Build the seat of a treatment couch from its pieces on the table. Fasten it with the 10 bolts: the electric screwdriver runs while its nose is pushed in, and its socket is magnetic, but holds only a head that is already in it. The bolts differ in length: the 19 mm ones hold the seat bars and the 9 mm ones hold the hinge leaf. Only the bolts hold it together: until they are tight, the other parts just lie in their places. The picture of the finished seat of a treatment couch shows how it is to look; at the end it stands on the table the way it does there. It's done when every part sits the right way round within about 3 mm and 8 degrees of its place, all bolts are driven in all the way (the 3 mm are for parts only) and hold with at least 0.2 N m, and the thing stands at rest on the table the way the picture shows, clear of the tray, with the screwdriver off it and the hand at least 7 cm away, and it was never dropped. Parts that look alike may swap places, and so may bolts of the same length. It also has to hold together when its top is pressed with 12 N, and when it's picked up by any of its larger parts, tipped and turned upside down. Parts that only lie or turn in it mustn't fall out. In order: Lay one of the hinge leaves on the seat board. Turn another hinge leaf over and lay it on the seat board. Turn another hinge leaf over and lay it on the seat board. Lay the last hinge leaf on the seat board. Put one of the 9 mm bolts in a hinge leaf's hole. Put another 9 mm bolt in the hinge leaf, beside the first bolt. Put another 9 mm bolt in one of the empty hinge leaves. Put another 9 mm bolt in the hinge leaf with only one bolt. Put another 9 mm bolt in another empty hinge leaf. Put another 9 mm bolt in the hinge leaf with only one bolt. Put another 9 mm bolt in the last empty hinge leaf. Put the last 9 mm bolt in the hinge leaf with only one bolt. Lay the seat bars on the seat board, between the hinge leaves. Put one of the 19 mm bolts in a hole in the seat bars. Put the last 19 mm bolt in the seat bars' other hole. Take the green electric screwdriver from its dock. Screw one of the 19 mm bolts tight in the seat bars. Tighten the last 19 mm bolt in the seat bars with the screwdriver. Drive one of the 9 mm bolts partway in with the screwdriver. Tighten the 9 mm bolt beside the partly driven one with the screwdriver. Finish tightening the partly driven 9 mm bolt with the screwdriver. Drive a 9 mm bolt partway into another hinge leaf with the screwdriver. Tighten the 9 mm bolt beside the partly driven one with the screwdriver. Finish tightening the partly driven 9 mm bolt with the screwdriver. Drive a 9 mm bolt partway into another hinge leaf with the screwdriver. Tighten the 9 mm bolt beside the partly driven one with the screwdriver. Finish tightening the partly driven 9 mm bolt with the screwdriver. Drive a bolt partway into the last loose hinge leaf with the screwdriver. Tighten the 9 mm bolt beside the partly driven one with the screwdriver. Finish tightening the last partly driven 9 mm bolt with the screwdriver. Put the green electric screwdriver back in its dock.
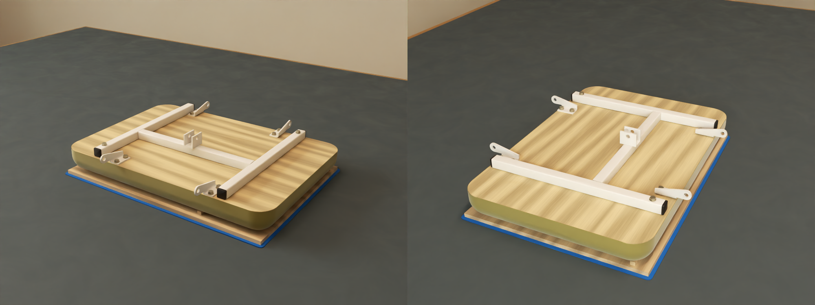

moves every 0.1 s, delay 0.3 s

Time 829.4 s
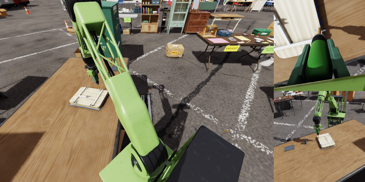C545 R403660445499600499520501598033e447510383

hold
hold
hold
hold
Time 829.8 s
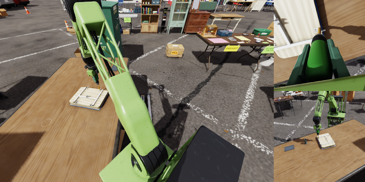C545 R403660445499600499520501598033e447510383

hold
hold
hold
hold
